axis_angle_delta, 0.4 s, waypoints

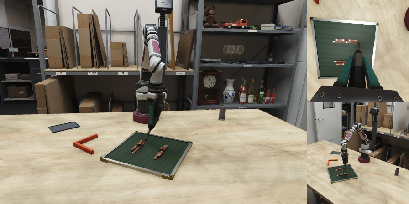R 387 -4 893, -11 -2 -99, -83 55 8, 33. Camera 1264 -126 1212, -96 13 -25, 13 99 2

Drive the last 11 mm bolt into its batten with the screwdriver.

position: 0.5 0.5 0.6; rotation: -0.72 0.70 0.03 3.1; gripper: 0.1
